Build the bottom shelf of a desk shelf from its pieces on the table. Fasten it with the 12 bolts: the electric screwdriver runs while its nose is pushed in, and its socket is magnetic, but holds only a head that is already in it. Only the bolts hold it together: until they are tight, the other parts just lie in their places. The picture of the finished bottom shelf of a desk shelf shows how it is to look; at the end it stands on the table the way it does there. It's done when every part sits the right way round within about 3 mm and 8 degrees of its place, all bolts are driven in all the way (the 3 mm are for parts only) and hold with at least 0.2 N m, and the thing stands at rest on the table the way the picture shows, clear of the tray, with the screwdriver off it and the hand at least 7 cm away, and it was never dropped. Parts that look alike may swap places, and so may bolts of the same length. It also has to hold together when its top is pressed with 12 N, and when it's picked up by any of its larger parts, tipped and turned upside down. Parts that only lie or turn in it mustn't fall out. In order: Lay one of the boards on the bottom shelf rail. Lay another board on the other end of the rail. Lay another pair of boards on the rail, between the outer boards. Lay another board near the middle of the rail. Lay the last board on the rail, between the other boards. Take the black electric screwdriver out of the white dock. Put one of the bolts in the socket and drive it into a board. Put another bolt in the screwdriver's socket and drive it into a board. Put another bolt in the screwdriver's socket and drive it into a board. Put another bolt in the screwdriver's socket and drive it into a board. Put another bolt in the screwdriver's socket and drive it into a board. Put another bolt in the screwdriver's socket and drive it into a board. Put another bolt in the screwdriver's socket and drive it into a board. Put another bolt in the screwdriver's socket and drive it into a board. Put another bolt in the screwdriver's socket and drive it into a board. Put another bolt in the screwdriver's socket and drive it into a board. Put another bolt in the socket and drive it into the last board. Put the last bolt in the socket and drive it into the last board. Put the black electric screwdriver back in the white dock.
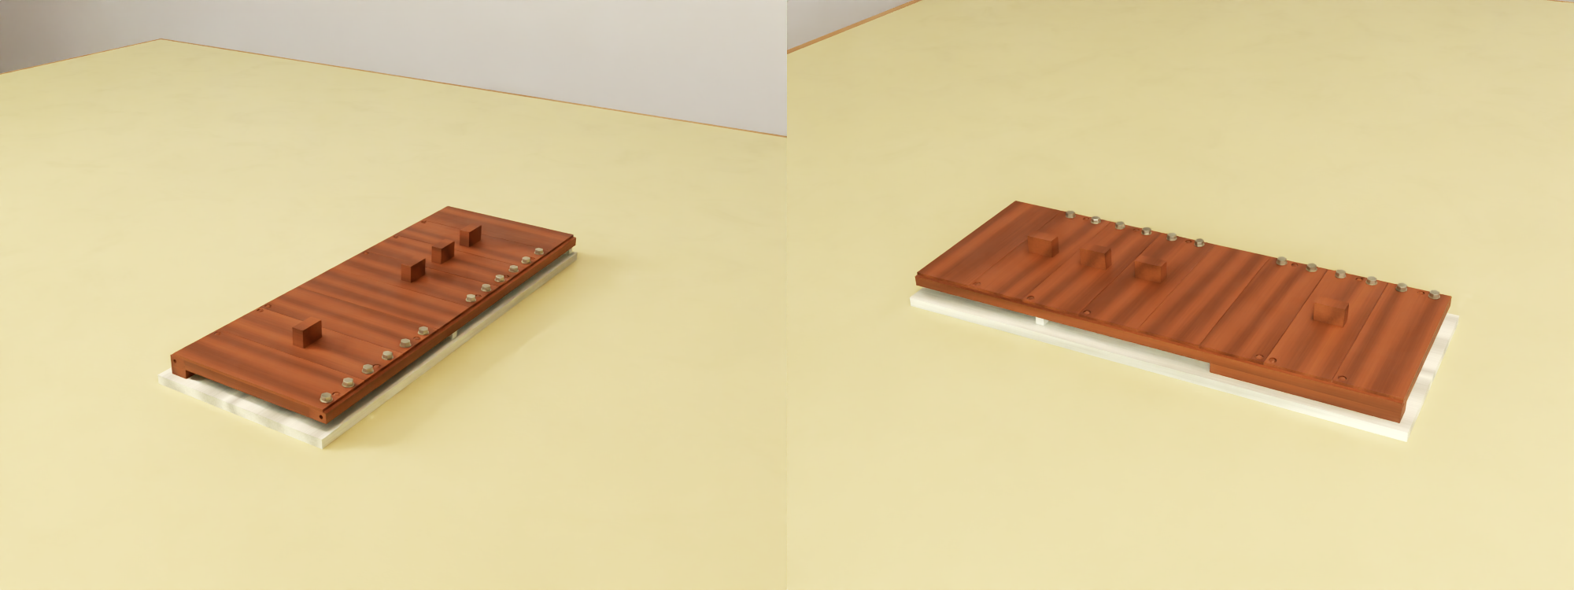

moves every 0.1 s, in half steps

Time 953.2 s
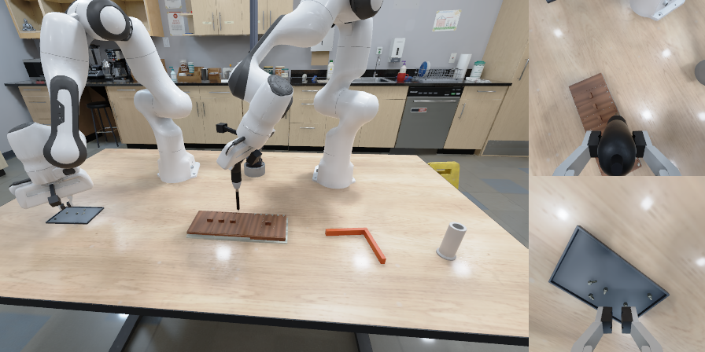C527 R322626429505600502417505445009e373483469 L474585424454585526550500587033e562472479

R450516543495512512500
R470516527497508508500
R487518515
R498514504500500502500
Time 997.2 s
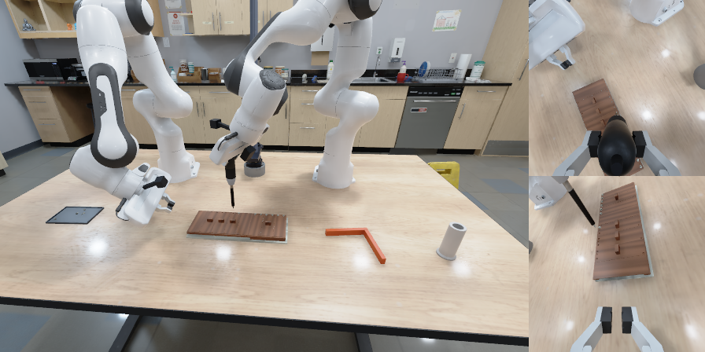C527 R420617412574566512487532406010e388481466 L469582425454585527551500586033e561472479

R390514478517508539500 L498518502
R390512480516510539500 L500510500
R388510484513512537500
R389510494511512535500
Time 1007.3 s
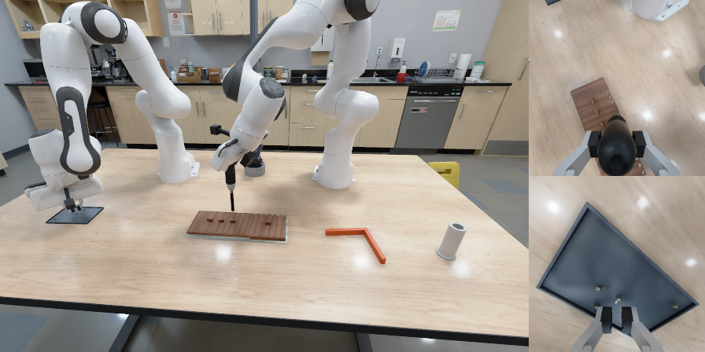C527 R326633433500600500420500439010e369486466 L469587424454585526550500586033e558473477

R500508500 L500506500
R500506500 L502504502
R502506500 L502504500
hold
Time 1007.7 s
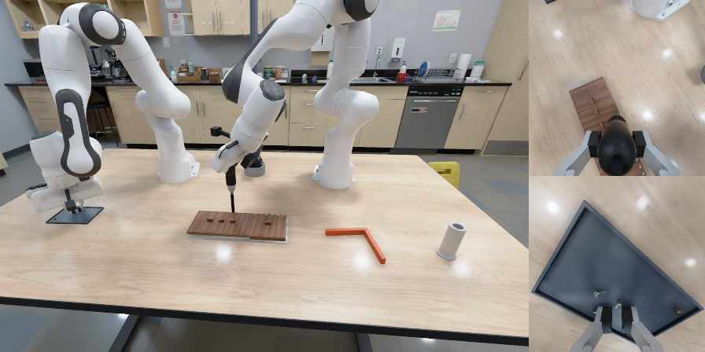C527 R326635433500600500421500439010e368487465 L469588424454585527550500586033e558473477

L500500500
R498500500
hold
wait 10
R500500500500500500497
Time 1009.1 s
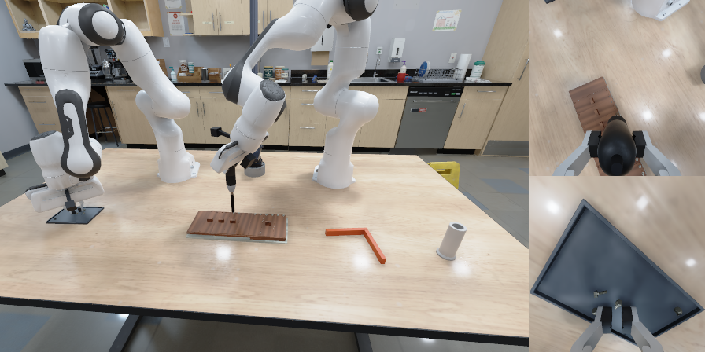C527 R326635433500600500421500439010e368487465 L469588425454585527550500586033e558473477

R500500500500500500509
hold
R500500500500500500497
R500500500500500500497
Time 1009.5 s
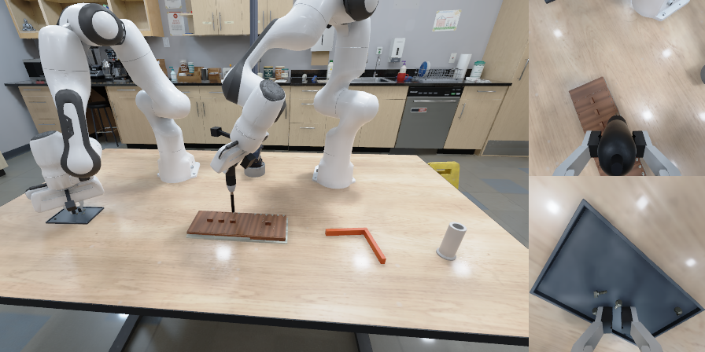C527 R326635433500600500421500439005e368487465 L469588425454585527550500586033e558473477

hold
R500500500500500500497
hold
hold
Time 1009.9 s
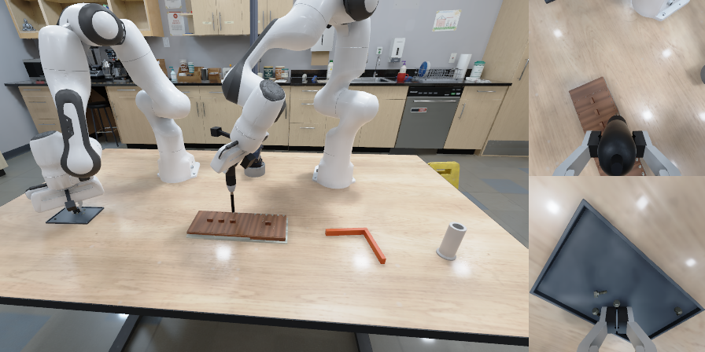C527 R326635433500600500421500439001e368487465 L469588425454585527550500586033e558473477

R500500500500500500509
hold
hold
hold
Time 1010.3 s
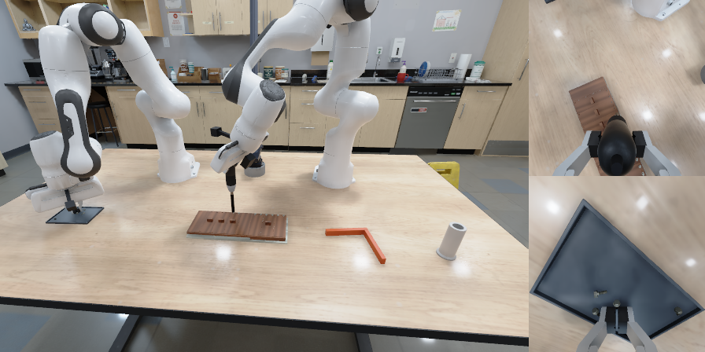C527 R326635433500600500421500439002e368487465 L469588425454585527550500586033e558473477

hold
hold
hold
R500500500500500500509
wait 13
R500500500500500500514
R500500500500500500507
hold
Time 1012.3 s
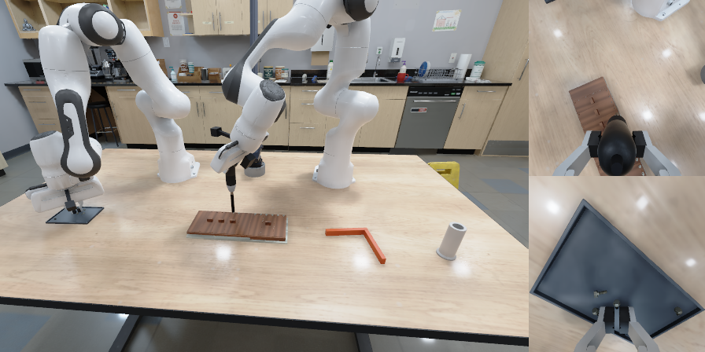C527 R326635433500600500421500439012e368487465 L469588425454585527550500586033e558473477

hold
hold
R502500498
hold
R502500498
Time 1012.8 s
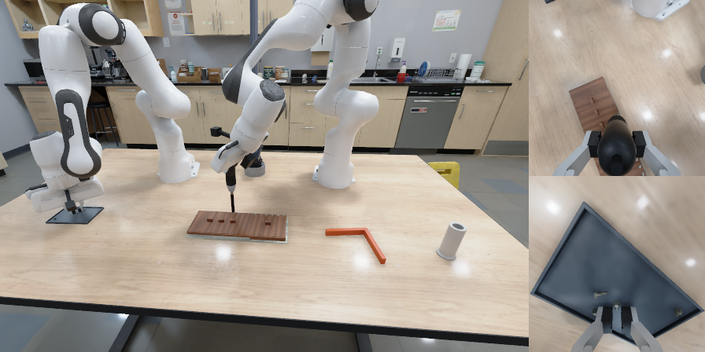C527 R326635433500600500421500439009e368487465 L469588425454585527550500586033e558473477

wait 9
R500500500500500500497
hold
hold
hold
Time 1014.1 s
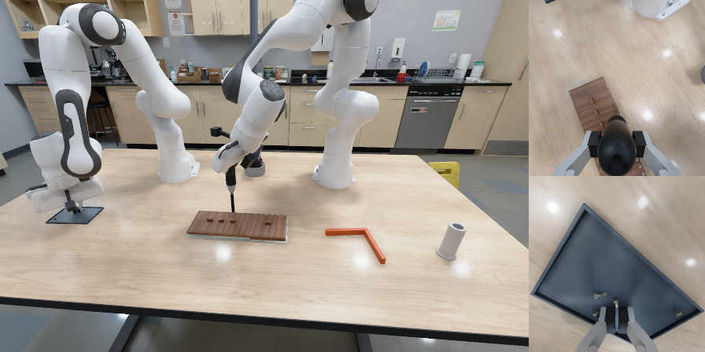C527 R326635433500600500421500439003e368487465 L469588425454585527550500586033e558473477

R500500500500500500497
hold
hold
R500500500500500500509
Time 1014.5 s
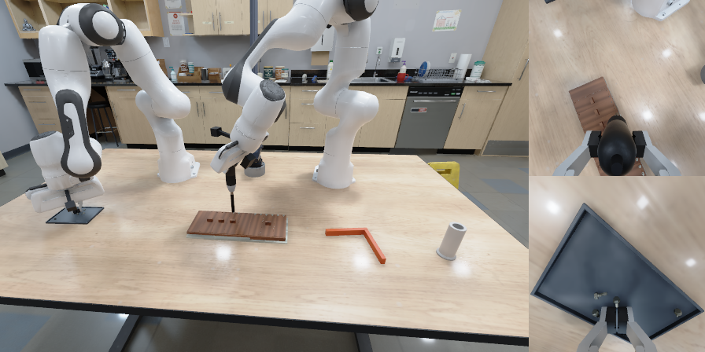C527 R326635433500600500421500439002e368487465 L469588425454585527550500586033e558473477

hold
hold
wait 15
R500500500500500500514
R500500500500500500507
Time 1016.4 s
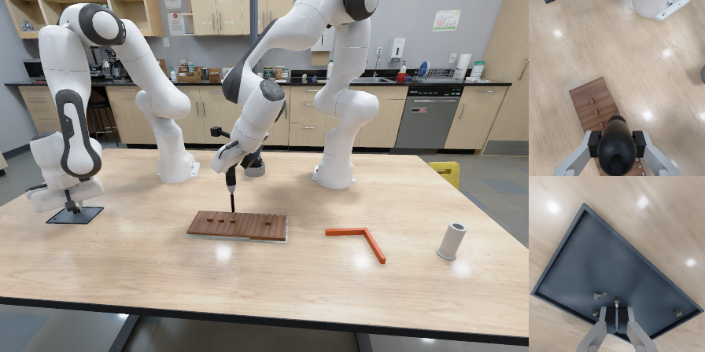C527 R326635433500600500421500439003e368487465 L469588425454585527550500586033e558473477

hold
hold
hold
R500500498
R502500498
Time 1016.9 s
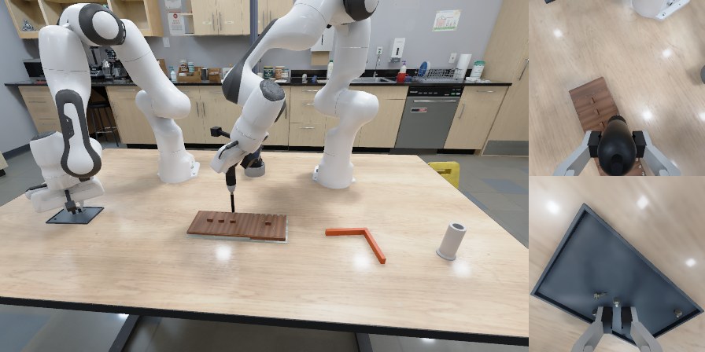C527 R326635433500600500421500439009e368487464 L469588425454585527550500586033e558473477

R504500498
R504500498
R502500496
hold
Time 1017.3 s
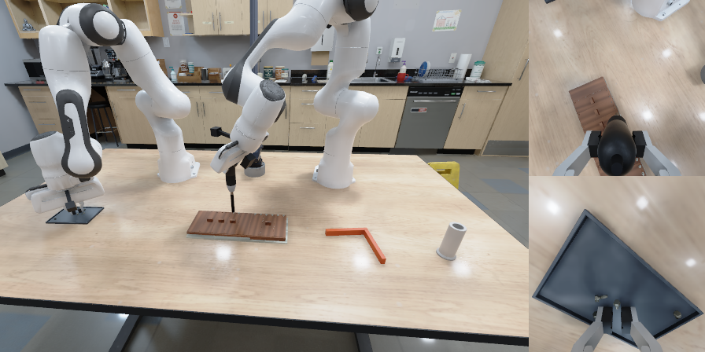C527 R327635432500600500421500439009e368487464 L469588425454585527550500586033e558473477

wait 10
R500500500500500500497
hold
hold
hold
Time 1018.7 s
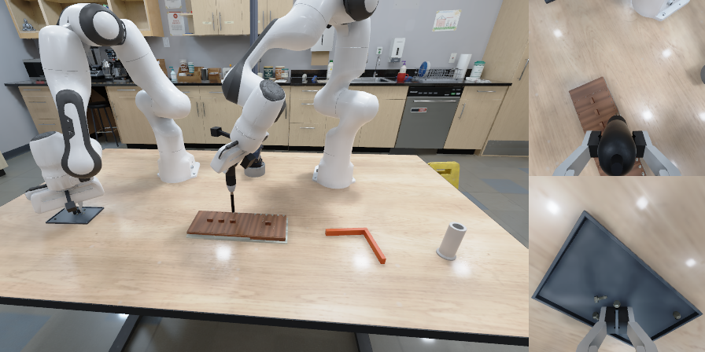C527 R327635432500600500421500439003e368487464 L469588425454585527550500586033e558473477

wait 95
R500498500500500500495
R502490500
R506482497e510486517
R517472490502496498500
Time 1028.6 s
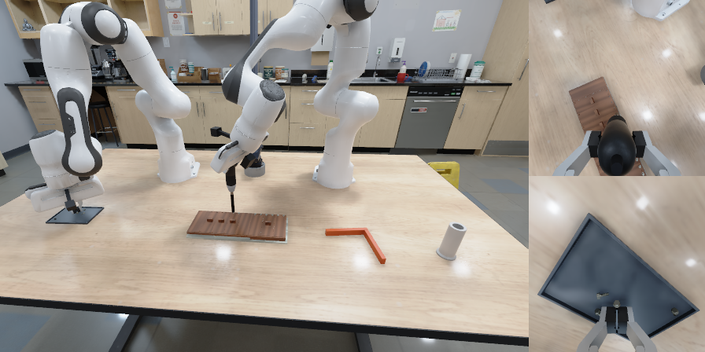C527 R328633432500600500421500439002e370486466 L469588425454585527550500586033e558473477

R533470485508490495500
R558476473511482491500
R579486467515476489500
R593488462517472484500
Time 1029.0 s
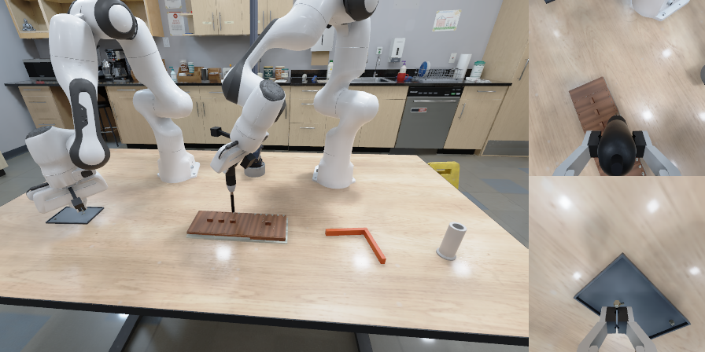C527 R339628427505600508428509431002e377482468 L469588425454585527550500586033e558473477

R601486459515470483500
R607488462514470479500 L500500500
R613490466512470477500 L500502500
R612492468508472475500
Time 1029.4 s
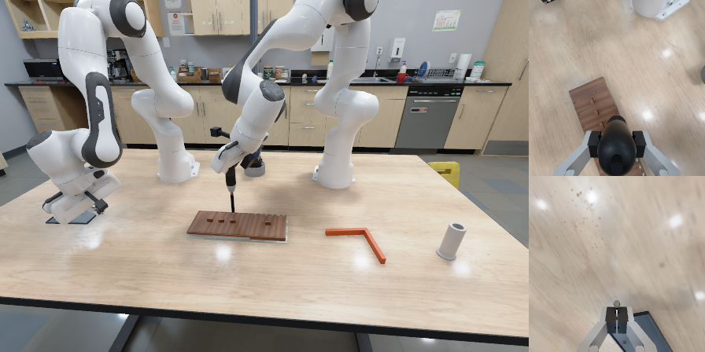C527 R361626419516597521448526419002e383481468 L469588425454585527550500586033e558474477

R608492470506472473500 L500500498
R606492474503472472500 L500502498
R609490480499474470500
R611490488495476468500 L500504500
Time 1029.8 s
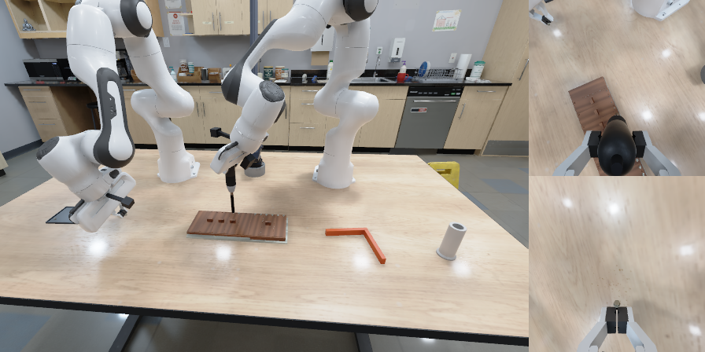C527 R384624414528592528471536411002e387481466 L469588424454585527550500586033e557474476

R612490494493476466500
R610492500491476465500
R611492502487478463500 L500504500
R611494506484480461500
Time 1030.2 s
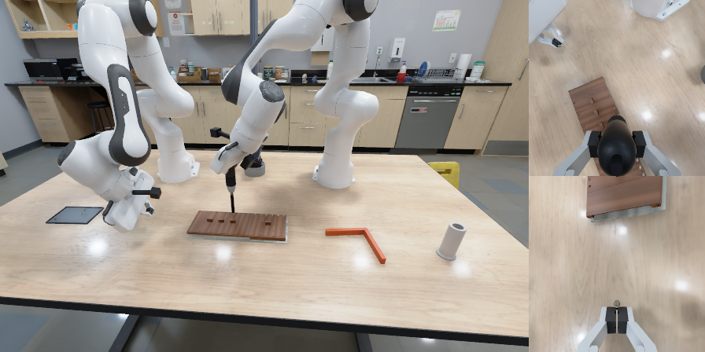C527 R408622414544585529497534406002e391481465 L469588424454585527550500586033e557474476

R612492512483482461500
R608492522479484462500 L500504502
R605490529477486462500
R597490531477486464500
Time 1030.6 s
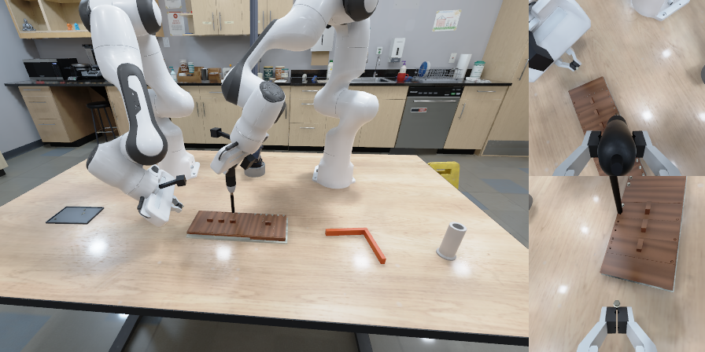C527 R431621418562574524517518403002e394481466 L469589424454585527550500587033e557474476

R585492531479488470500 L500506502
R566498524484492477500
R552508517489496485500
R541518512495500490500 L498504500
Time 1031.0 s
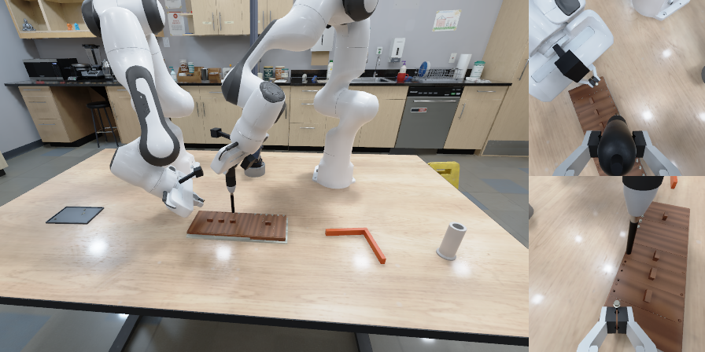C527 R446620423572566520526502403002e396482464 L469589425454585527550500587033e557474476

R535524511497500494500 L498506500
R529524507
R523522506 L500504500
R512520503 L500504500
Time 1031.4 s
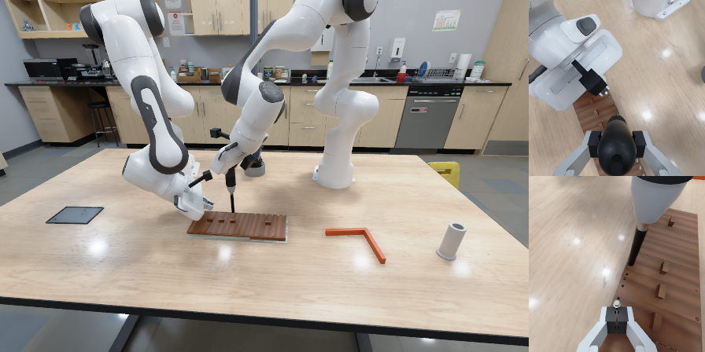C527 R452625425574564520526500403002e397486459 L469589424454585527550500586033e557474476

R504518502
R500512500 L502506500
R500508502
R498506500
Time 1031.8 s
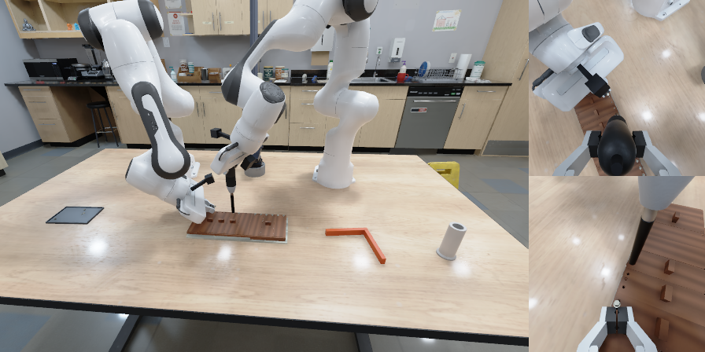C527 R453628426574564520526500403002e397488456 L469589424454584527550500587033e557474476

R498506500
R500504500
R500504500 L500506502
R500504500
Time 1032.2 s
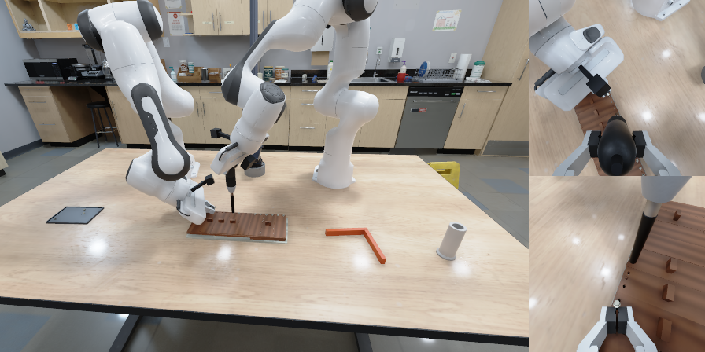C527 R453629426574564520526500403002e397488455 L469589424454585527550500587033e557474476

R500504498
L500506500
hold
R500504500
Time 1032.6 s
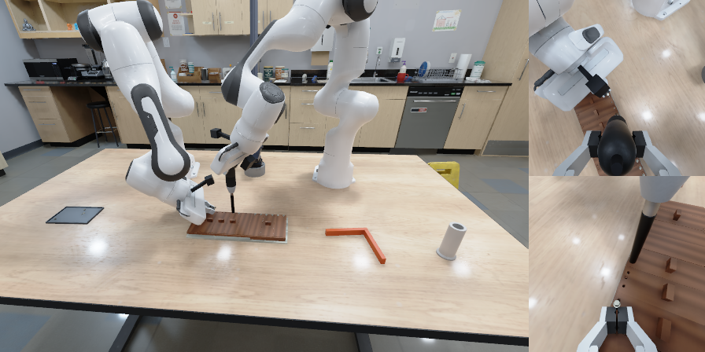C527 R453629425574564520526500403002e397488455 L469589424454585527550500586033e557474476

hold
hold
hold
hold
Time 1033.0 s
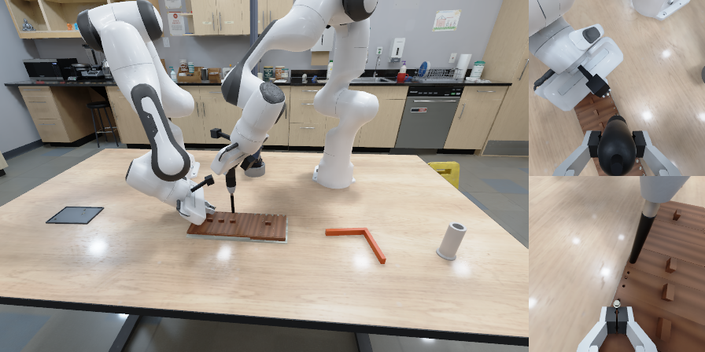C527 R453629425574564520526500403002e397488455 L469589424454585527550500587033e557474476

hold
hold
hold
hold
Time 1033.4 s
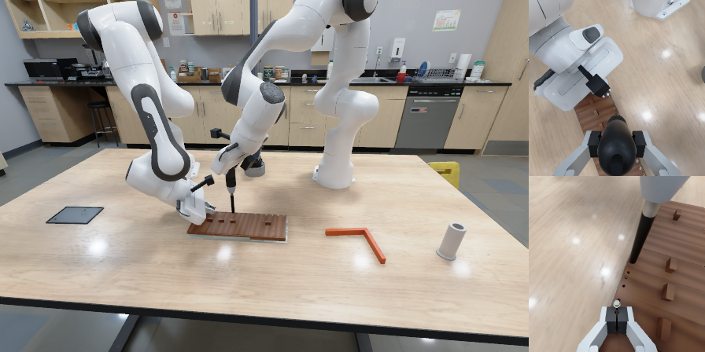C527 R453629425574564520526500403002e397488455 L469589424454585527550500587033e557474476

hold
hold
L500506500
hold
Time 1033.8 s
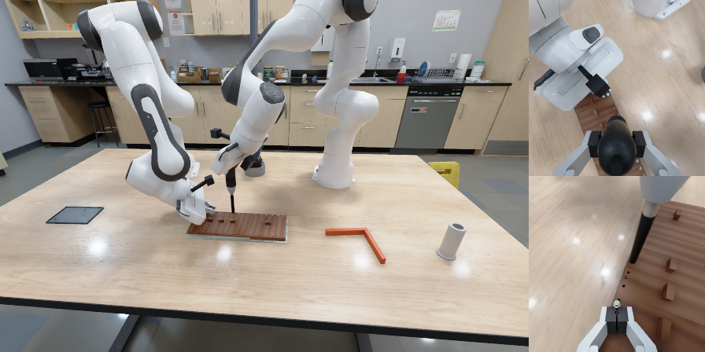C527 R453629425574564520526500403002e397488455 L469589424454585527550500587033e557474476

L498506500
L498506500
L500508500
hold
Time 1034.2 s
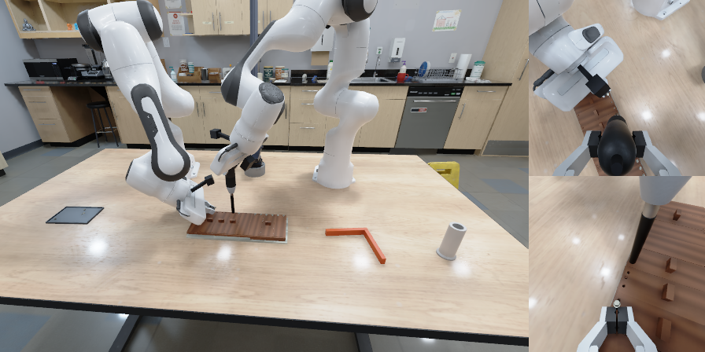C527 R453629425574564520526500403002e397488455 L469589424454585527550499586033e557474476

hold
hold
hold
hold
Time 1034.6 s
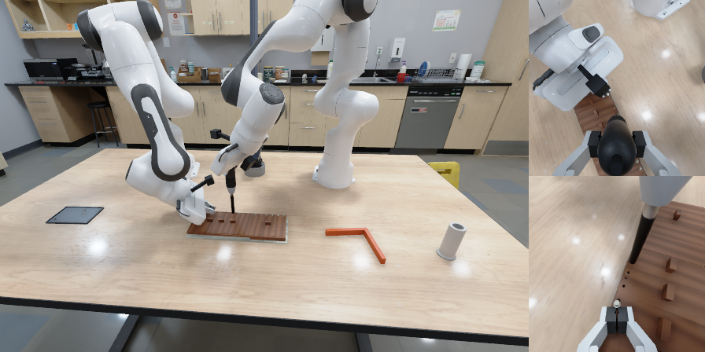C527 R453629425574564520526500403002e397488455 L469590424454585527550499587033e557474476

L500508500
hold
hold
hold
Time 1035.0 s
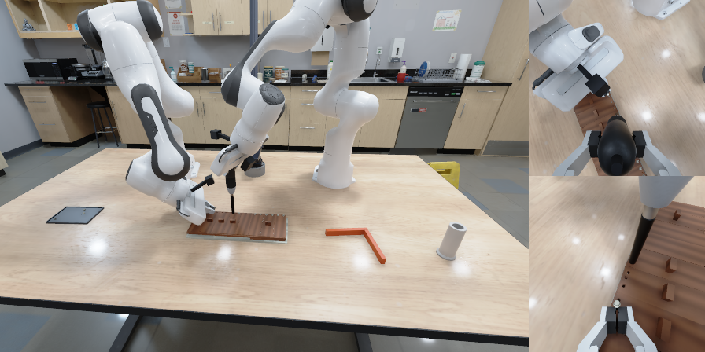C527 R453629425574564520526500403002e397488455 L469590424454585527550499587033e556474475

hold
hold
hold
hold
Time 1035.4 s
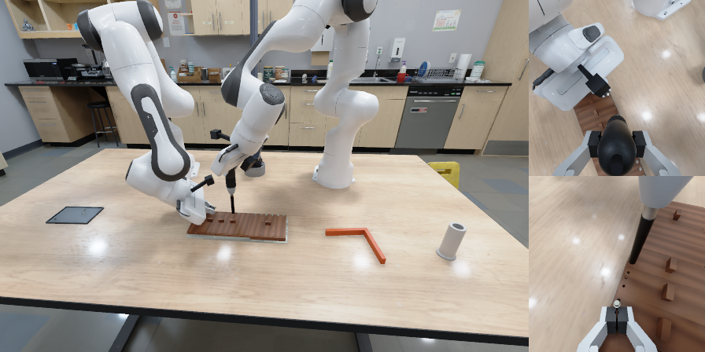C527 R453629425574564520526500403002e397488455 L469590424454585527550499587033e556474475

hold
hold
hold
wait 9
L500500500
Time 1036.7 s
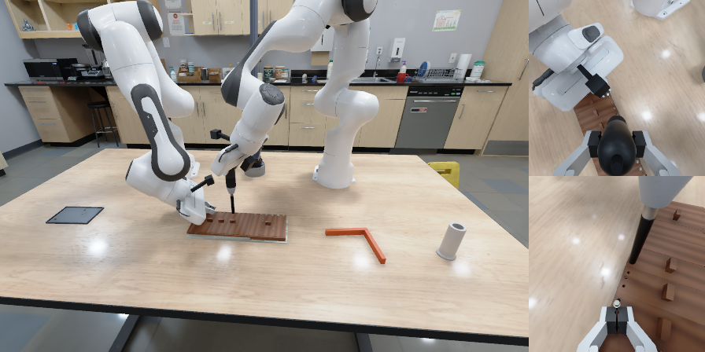C527 R453629425574564520526500403002e397488455 L469590424454585527550499587033e556474475

L500494500
L500488500
L500482500
L500474500
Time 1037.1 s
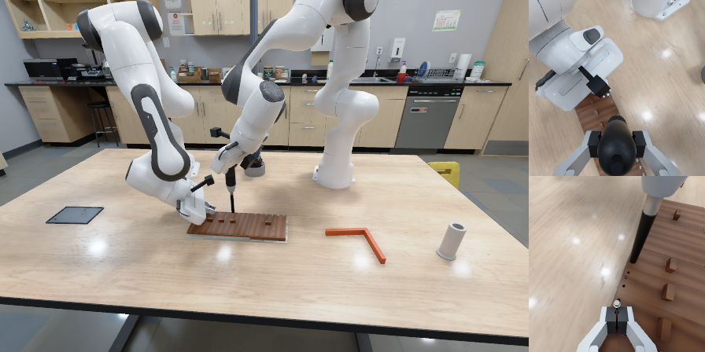C527 R453629425574564520526500403002e397488455 L469588424454585527550500586033e558473477

L500474500
L500478500
L500482500
hold
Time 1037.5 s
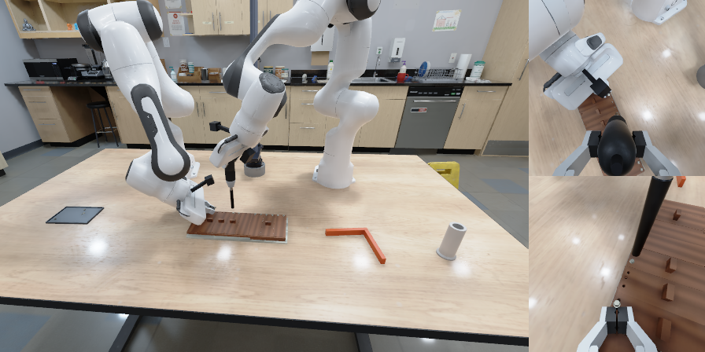C527 R453629425574564520526500403002e397488455 L469583424454585526550500587033e560473479

hold
hold
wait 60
R500502500 L500496500
R500496500 L500490498
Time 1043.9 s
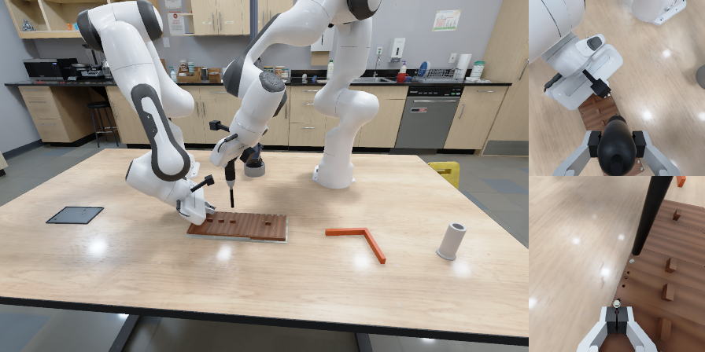C527 R453629425574564520526500403002e397488455 L469583424454585527550500586033e560473479

R500488500 L500478498
R504476498500502498500 L502464496500498500500
R513468493501506492500 L505448493500490500500
R527468486500512482500 L513434485500476500500
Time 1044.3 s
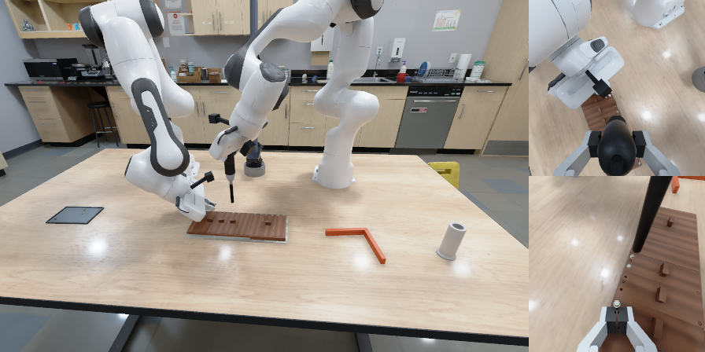C527 R454625425576562518524500403002e397486458 L469576424453585525548500588033e564472482

R542470478502516474500 L518428476500464500500e551494536
R558468471505520463500e478518476 L521436470500456500500
R563466468506524457500 L521450470500454500500
R559468469504522457500 L520466476498460500500
